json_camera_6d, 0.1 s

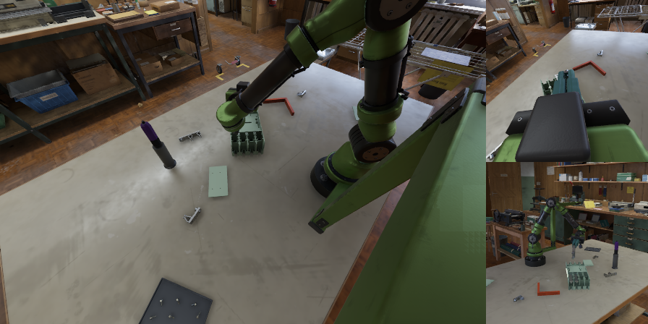R 24 -248 557, 25 -63 73, 97 16 -18, 7. Camera 536, 0 -58 -81
{"arm": {"position": [0.024, -0.248, 0.557], "rotation": [0.004, -0.757, -0.653, 0.969, 0.163, -0.183], "gripper": 0.007}}

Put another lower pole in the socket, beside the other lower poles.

{"arm": {"position": [0.016, -0.276, 0.555], "rotation": [0.008, -0.850, -0.527, 0.973, 0.129, -0.193], "gripper": 0.000}}
